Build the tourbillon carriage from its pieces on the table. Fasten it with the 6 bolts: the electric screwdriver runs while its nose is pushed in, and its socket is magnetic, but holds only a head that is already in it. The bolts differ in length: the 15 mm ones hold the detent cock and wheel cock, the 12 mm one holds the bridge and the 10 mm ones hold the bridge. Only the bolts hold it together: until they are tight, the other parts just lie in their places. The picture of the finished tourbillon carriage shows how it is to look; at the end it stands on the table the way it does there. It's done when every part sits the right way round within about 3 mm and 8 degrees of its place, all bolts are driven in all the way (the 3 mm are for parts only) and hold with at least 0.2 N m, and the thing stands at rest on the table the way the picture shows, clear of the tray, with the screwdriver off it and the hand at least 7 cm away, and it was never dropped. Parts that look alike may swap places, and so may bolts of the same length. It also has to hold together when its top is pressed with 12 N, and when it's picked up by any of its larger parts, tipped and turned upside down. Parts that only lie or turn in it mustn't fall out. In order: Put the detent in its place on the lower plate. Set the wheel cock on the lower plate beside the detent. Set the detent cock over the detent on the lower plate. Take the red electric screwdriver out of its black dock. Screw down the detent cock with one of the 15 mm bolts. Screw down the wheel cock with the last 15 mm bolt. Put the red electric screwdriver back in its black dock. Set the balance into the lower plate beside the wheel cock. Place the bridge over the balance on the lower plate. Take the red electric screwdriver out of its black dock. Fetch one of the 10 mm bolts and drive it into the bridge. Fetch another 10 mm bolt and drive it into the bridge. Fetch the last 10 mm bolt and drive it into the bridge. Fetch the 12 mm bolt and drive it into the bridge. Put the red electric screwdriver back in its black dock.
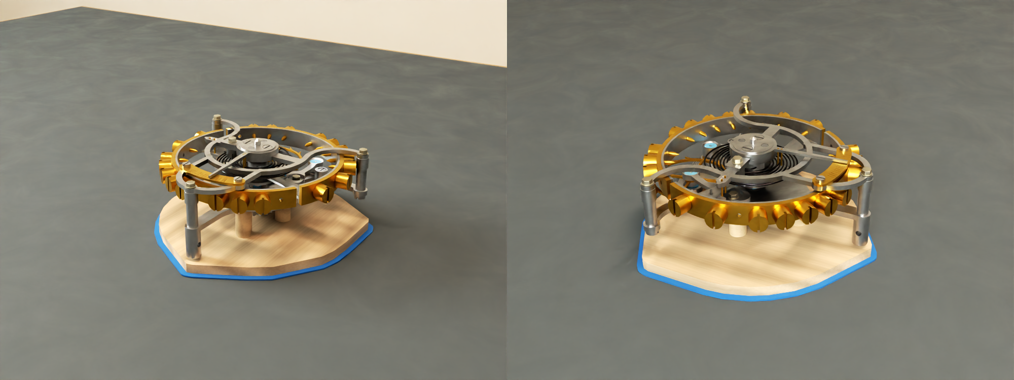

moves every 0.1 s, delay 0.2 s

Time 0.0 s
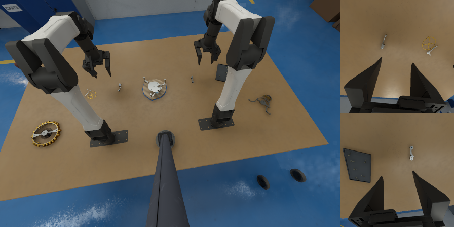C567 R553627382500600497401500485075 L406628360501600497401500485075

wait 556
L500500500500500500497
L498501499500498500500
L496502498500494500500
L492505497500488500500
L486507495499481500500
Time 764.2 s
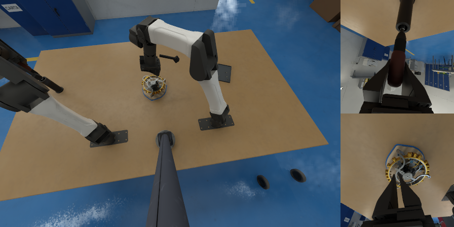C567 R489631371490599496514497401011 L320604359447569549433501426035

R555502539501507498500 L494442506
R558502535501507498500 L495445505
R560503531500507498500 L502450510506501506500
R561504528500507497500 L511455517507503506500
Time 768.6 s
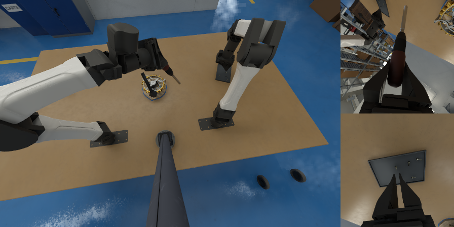C567 R595647390502600493473494404011 L493593348558543569419543540034

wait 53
R502502500500500500500
R502507500
R503512500499501499500
R503516499
R502517499
R501516499
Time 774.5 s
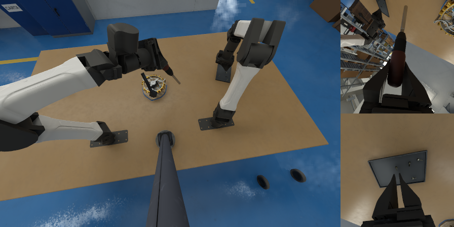C567 R595649390502600493472494404011 L493594348558543569419543540034

R501513499
R502509499500501500500
R502506498
R501505499499501500489
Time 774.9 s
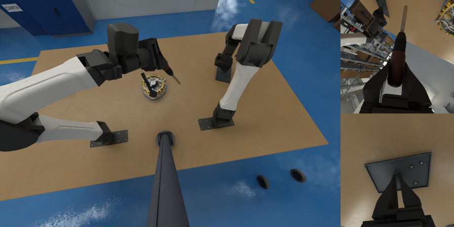C567 R595654390502600493472494404011 L493594348558543569419543540034

hold
hold
hold
hold
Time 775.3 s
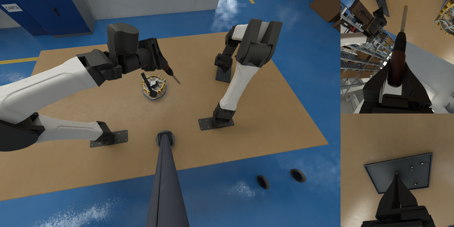C567 R595654390502600493472494404002 L493594348558543569419543540034

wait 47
R501504498
R501501498
R500496498
R499488498499502500500
R497481497500505501500
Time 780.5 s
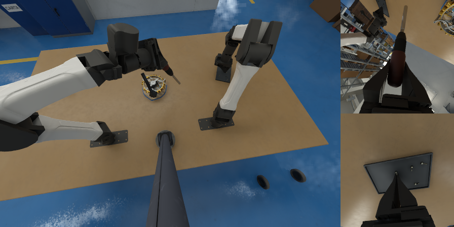C567 R595653390502600493472493404001 L493594348558543569419543540034

R490478494500511503500
R481478489500518504500
R470483483498526506500
R461488478496532508500
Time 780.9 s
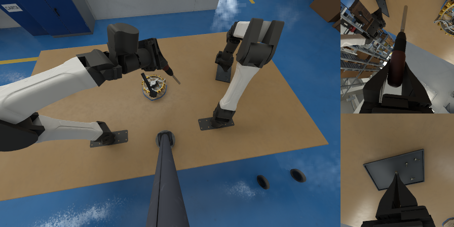C567 R592648388499600491462491408001 L493594348558543569419543540034

R456491475495536509500
R453493473493537508500
R452492471491537508500
R451492471489537508500
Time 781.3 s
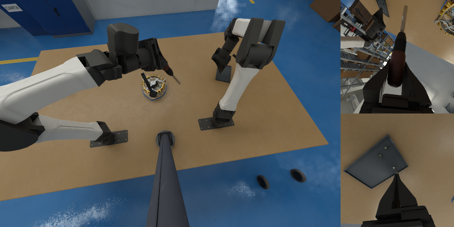C567 R578645380485598489430481431001 L493594348558543569419543540034

R452492472487537507500
R453492473485536507500
R454493474483535506500
R455493475482535506500
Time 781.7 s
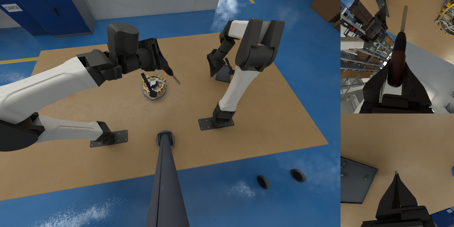C567 R562642370470594485410467471001 L493594348558543569419543540034

R455492476481534505500
R457490477480533504500
R459489479479533504500
R461489481477532503500
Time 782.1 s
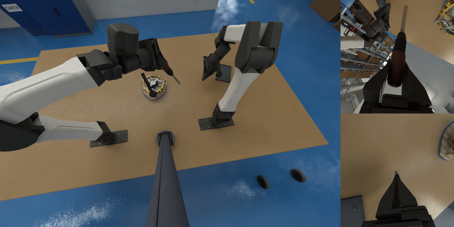C567 R546640362457588479410460517001 L493594348558543569419543540034

R463490483476532502500
R465491486475530502500
R467493487474529501500
R469495488474529501500
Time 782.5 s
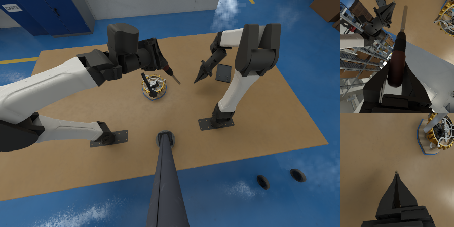C567 R533637356446580474426469559001 L493594348558543569419543540034

R471497488472528500500
R474497489472526499500
R477497490474523499500
R480496491477520499500
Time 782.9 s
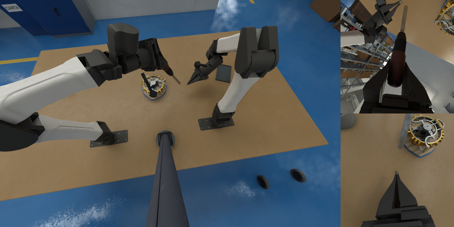C567 R523636352436570469451494587001 L493594348558543569419543540034

R484495493482515500500
R488494495488510500500
R492494497
R494494498
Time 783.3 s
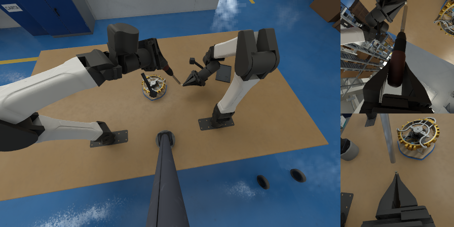C567 R518634350430563466469515594001 L493594348558543569419543540034

R497496499499501500500
hold
hold
hold
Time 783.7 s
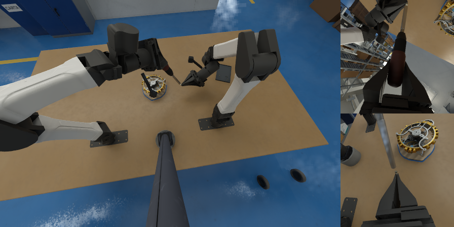C567 R516633349430563466471517594001 L493594348558543569419543540034

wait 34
R498498499
R498497499 L506469505
R498496498
R498495498
R497493498
R497492499
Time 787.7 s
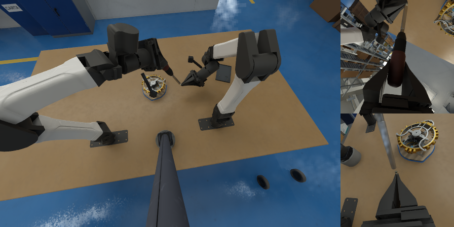C567 R516633349430563466471517594001 L493594348558543569419543540034

R497493500
R498494501
R498495501
R497496500
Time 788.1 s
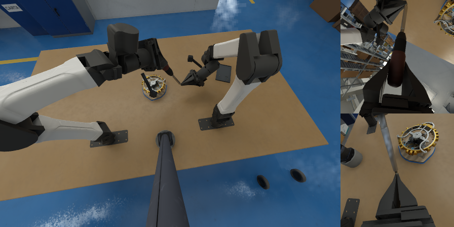C567 R515631349430563466471518594001 L493594348558543569419543540034

R497495500500501502500 L506472504507500491500
R497493500500501503500 L506476503506500492500
L507477502
R496493499499501503500 L506477502505500493500
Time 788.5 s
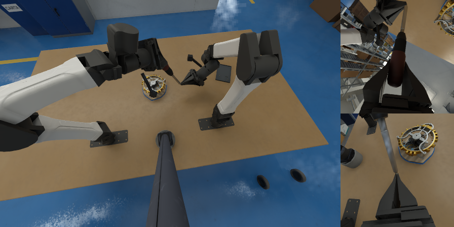C567 R515630349430563466471518594001 L493593348558543570419543540034

hold
hold
L506478503
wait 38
R496494499
R496495498500500503500
R496495498
R496495499
hold
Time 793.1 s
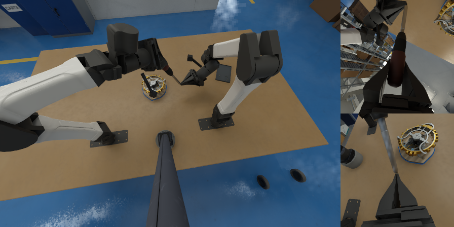C567 R515630348430563466471518594001 L493594348557543569419543540034

hold
hold
hold
hold
hold
hold
hold
hold
hold
hold
hold
hold
hold
hold
hold
hold
R497495499
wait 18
R496492500499501504500 L507481503504501493500
R494487501499502506500 L507488502503501495500
R492482501499502509500 L509496500501502496500
R489476502498503512500 L509503498498503497500
R486468502497504516500 L509514494495504500500
R483457503496505520500 L509529487490505504500
R485462503497504518500 L508523490492505502500
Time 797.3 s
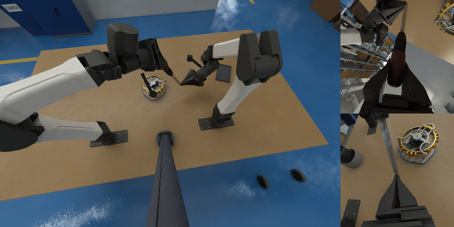C567 R514630348429562466471518594001 L493594347558544569419543540034

R492478503499503510500 L507502497498502498500
R496489502500501505500 L507487502503501495500
R499496502501500501500 L506479505505500493500
R500499502501500500500 L506475505506499492500
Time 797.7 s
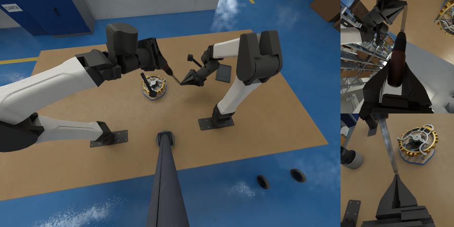C567 R515630348429561466471518594001 L492593348558543569419543540034

R500499501 L507474505
L506475505
L506474505507500492500
hold
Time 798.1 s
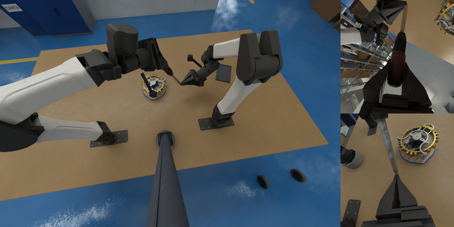C567 R515630348429562466471518594001 L493593348558543569419543540034

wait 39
R497493501500500503500 L507480503505501494500
R494487501499501506500 L507489500502502496500
R491481502498502509500 L507497498500502497500
R488475502498503512500 L508505496497503498500
R484465502497504517500 L507520490493504502500
R480453503496505522500 L506537482488506506500
R484463502497504518500 L507525487491505503500
R491483502499502508500 L508499497499502497500
R496494501500501503500 L509485502503501495500
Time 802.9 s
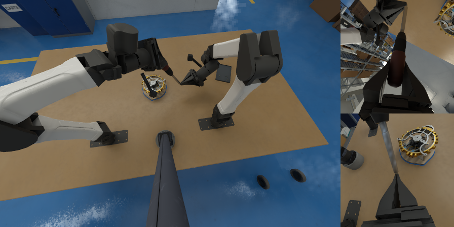C567 R514629348428560465471519594001 L493594347558544569419543540034

R499500500501500500500 L508477505505500493500
R500501500501499499500 L508474506506500493500
R500501499
L508474505
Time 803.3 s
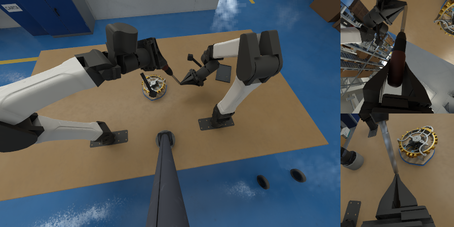C567 R514630348428561466471518594001 L492593348557543570419543540034

hold
L508473504507500492500
hold
hold
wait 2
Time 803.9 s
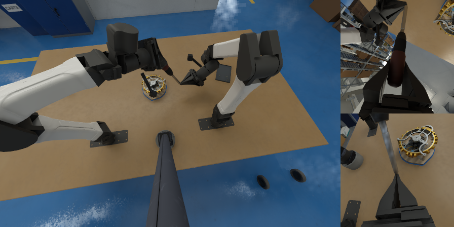C567 R514630348429561466471518594001 L492593348557543570419543540034

hold
L507473505
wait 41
R500500499500500500517
hold
hold
hold
hold
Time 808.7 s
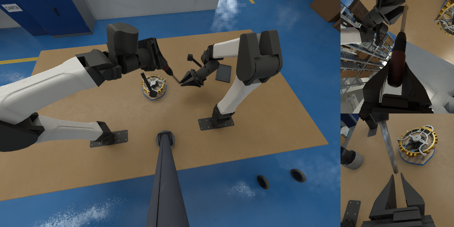C567 R514630348429561466471518594018 L492593348557543570419543540034

R501498500 L507472506
R503496502 L506470506
R502498504498499499500 L505468506508500492500
R500503507496498498540 L505465508508500493500
R495510508494497497540 L505462512508503497500
R491514508493497497540 L505459519508505503500
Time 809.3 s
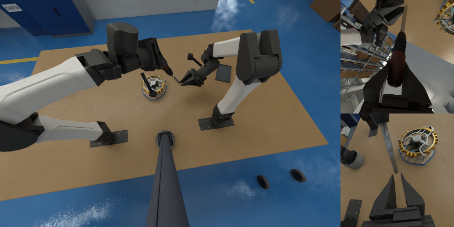C567 R515629349429561464470521593027 L492593348557544570419542540034

R489516506493497497526 L506461529509509510500
R489516505494497497500 L507465536509513516500
R492512504 L506473541508516519500
L505479541507518519500
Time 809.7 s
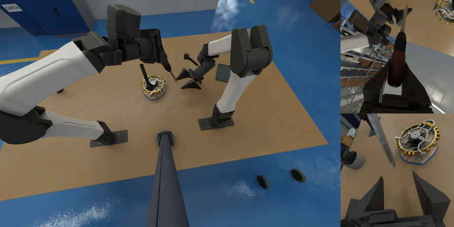C567 R512634352433560457468529590075 L492588354555553565417527549034

L505487536506516515500
L505491530506513511500
L505494521506508505500
L505493514
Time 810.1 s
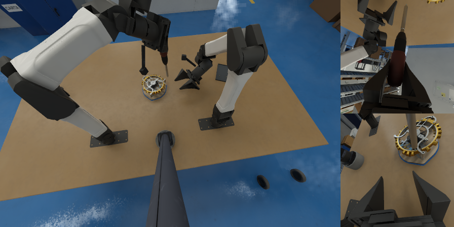C567 R511635352433560456468530590075 L492590365551567554424506565034

L505490509
R499502501500500499500 L506489508
hold
hold
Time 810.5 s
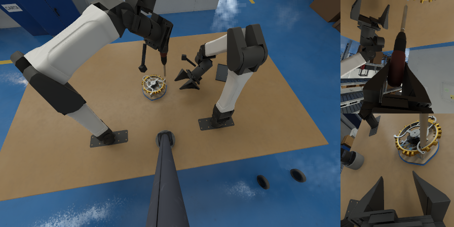C567 R511635352433560456468530590075 L492593367551569552426503567034

R500501501 L505482507
hold
L505481507507501495500
hold
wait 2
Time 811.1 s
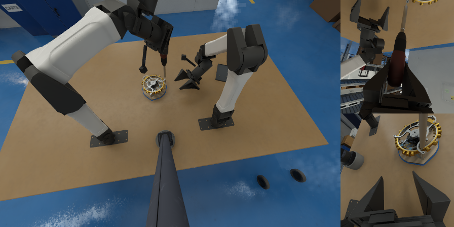C567 R511635352433560456468531590075 L492594367550569552426503568034

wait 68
L504480507
L504481507
L504483507
L504484507
L504485507
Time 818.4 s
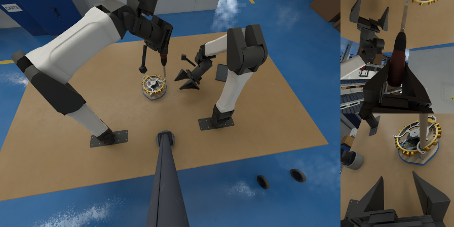C567 R511635352433560456468531590075 L492594367550569552426503568034

L504484507
L505483507
L505482507
L504483507507501495500
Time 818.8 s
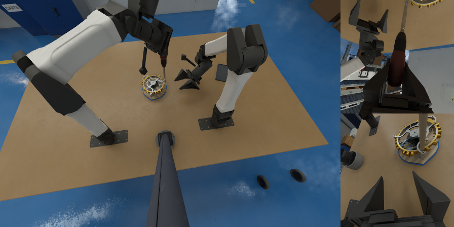C567 R511635352433560456468531590075 L492596367550570551426503568034

L504484507506501495500
L505486508
L506487508506500496500
L506487508
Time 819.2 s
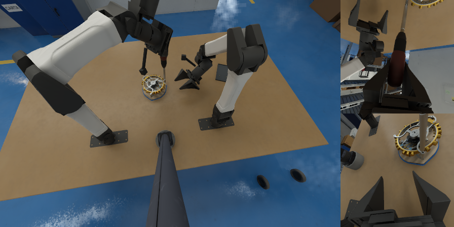C567 R511635352433560456468531590075 L492597367551569551427503568034

L506486509
hold
hold
L506482508507500495500
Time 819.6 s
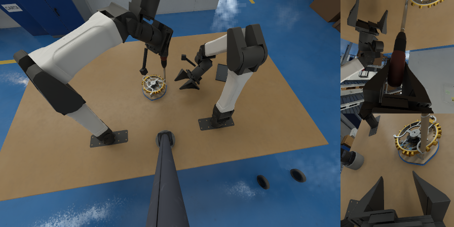C567 R511635352433560456468531590075 L492598367550570551427503568034

hold
hold
L505482508
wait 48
L505482507
L503488504504500497500
L501495500502500498500
L499500496500500500500
